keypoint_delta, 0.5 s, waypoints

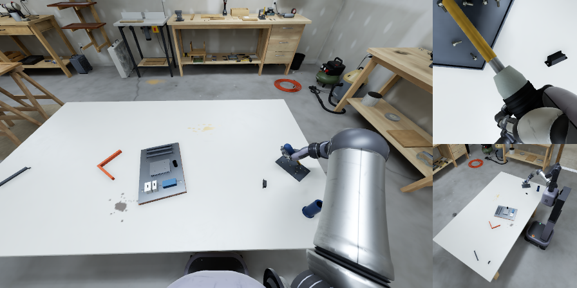R 334 558 450, -37 29 88, -56 68 -47, 0, tips 14 55 98, 18 60 105, 4 32 102, -10 47 102. Base. Head 0 50. Camera 1437, 0 76 65, 100 0 0

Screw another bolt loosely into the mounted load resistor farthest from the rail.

R499502495439516461453520456t502513491i498493499m500497498r500498499 B500500500
